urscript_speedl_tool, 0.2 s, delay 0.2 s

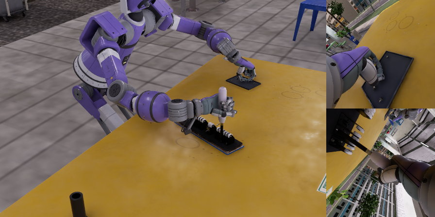R 248 735 1323, 92 1 -39, 39 0 92, 0, tips 35 65 102, 20 40 65, 5 39 65, -10 38 58. L 392 907 1925, 4 100 0, -99 3 -16, 0, tips 18 -41 106, 19 -54 108, 7 -45 63, -10 -43 56. Base. Camera 905, -2 48 88, 100 3 0

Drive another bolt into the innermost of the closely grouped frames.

speedl(in_tool([0.020, 0.001, 0.007, 0.00, 0.00, 0.00]), a=5) # right
rq_move(255) # right
set_thumb([0.000, 0.000, 0.000]) # right
set_index([0.000, 0.000, 0.000]) # right
set_middle([0.000, 0.000, 0.000]) # right
set_ring([0.000, 0.000, 0.000]) # right
speedl(in_tool([0.000, 0.000, 0.000, 0.00, 0.00, 0.00]), a=5) # left
rq_move(255) # left
set_thumb([0.000, 0.000, 0.000]) # left
set_index([0.000, 0.000, 0.000]) # left
set_middle([0.000, 0.000, 0.000]) # left
set_ring([0.000, 0.000, 0.000]) # left
set_base([0.000, 0.000, 0.00])
